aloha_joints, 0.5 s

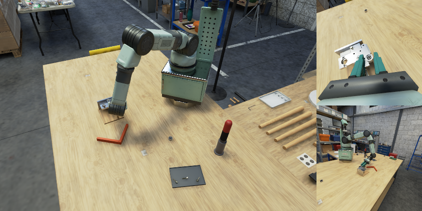R joints 21 64 -6 99 -43 62 -19, 271 -328 80, -70 -42 -58, -51 86 -1, 28. Camera 1030 166 841, -71 -24 -66, -32 95 1
[0.365, 1.115, -0.108, 1.736, -0.756, 1.077, -0.327, 0.30]

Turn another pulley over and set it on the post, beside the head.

[0.368, 1.097, -0.106, 1.743, -0.751, 1.088, -0.335, 0.30]
